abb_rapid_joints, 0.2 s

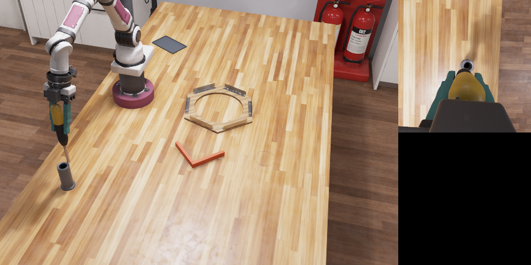R joints 92 27 83 -17 62 -15, -21 -507 244, -2 -30 -95, -100 6 1, 31. Camera 603 -1361 1107, -17 73 -66, 97 25 2
MoveAbsJ [91.9,27.0,82.9,-17.3,61.8,-15.0], vmax, fine, tool0;
g_MoveTo 30.6;

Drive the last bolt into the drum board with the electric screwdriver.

MoveAbsJ [89.5,22.1,90.4,-15.4,59.5,-17.9], vmax, fine, tool0;
g_MoveTo 0.0;
